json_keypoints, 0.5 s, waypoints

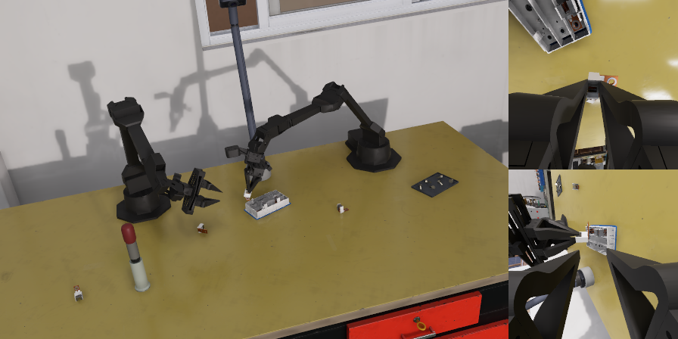R 325 -208 146, -20 85 -49, 20 -46 -87, 29. L 290 -94 125, 12 -38 -92, 99 -5 14, 11. Camera 1875 -343 1095, -86 15 -49, 23 97 -10
{"right": {"points": [348.9, -309.2, 204.9, 319.8, -196.3, 167.4, 329.7, -218.8, 124.5]}, "left": {"points": [276.2, -48.6, 235.6, 305.5, -94.9, 127.8, 274.6, -93.3, 123.2]}}

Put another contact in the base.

{"right": {"points": [325.7, -398.7, 230.5, 302.1, -291.6, 174.4, 316.5, -325.1, 132.0]}, "left": {"points": [253.3, -55.5, 222.6, 269.5, -87.5, 107.6, 251.1, -76.1, 103.9]}}
